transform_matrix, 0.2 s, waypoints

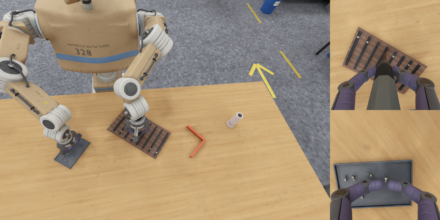R 463 -180 773, -8 -9 -99, -73 68 0, 6, tips 0 -11 130, 0 11 131. L 495 141 911, -2 1 -100, -16 -99 -1, 23, tips 0 19 145, 0 -21 146. Base. Camera 785 117 1637, -46 21 -86, 20 97 12
right matrix: -0.679 -0.729 -0.081 0.463 -0.724 0.684 -0.092 -0.180 0.123 -0.004 -0.992 0.773; gripper: 0.006; thumb: 0.000 -0.011 0.130; index: 0.000 0.011 0.131
left matrix: 0.986 -0.162 -0.024 0.495 -0.162 -0.987 0.010 0.141 -0.025 -0.006 -1.000 0.911; gripper: 0.023; thumb: 0.000 0.019 0.145; index: 0.000 -0.021 0.146
base: 0.000 0.000 0.000

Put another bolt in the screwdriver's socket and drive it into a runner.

right thumb: 0.000 -0.012 0.130
left matrix: 0.987 -0.162 -0.024 0.494 -0.162 -0.987 0.011 0.140 -0.025 -0.007 -1.000 0.911; gripper: 0.008; thumb: 0.000 -0.004 0.134; index: 0.000 0.013 0.130
